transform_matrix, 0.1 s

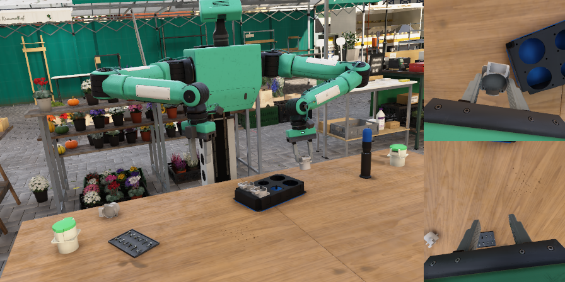R 606 -301 242, 0 0 -100, 87 50 0, 53. L 479 169 123, 16 4 -99, -27 -96 -8, 46. Base. Camera 1671 -598 600, -92 29 -27, 32 94 -7
right matrix: -0.500 0.866 0.000 0.606 0.866 0.500 -0.003 -0.301 -0.002 -0.002 -1.000 0.242; gripper: 0.053
left matrix: 0.950 -0.273 0.155 0.479 -0.281 -0.959 0.038 0.169 0.138 -0.080 -0.987 0.123; gripper: 0.046
base: 0.000 0.000 0.000

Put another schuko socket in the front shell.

right matrix: -0.500 0.866 -0.001 0.606 0.866 0.500 -0.003 -0.301 -0.002 -0.002 -1.000 0.241
left matrix: 0.808 -0.560 0.184 0.493 -0.576 -0.816 0.044 0.126 0.125 -0.141 -0.982 0.127; gripper: 0.036
